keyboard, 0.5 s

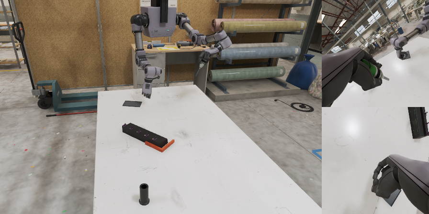R -95 759 1705, -17 83 53, 0 53 -85, 0, tips 15 40 108, 21 51 110, 5 44 67, -12 41 59, -27 39 53. L 323 452 1654, -36 92 -13, 85 38 35, 28, tips 15 -25 124, 22 -68 125, 5 -68 125, -12 -43 56, -28 -40 51. Base. Camera 831, 1 45 89, 100 -2 0

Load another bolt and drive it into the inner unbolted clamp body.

R> d37 r8 s7 i5 q18 l7 L> x15 thumb 0 -1 0 index -1 0 0
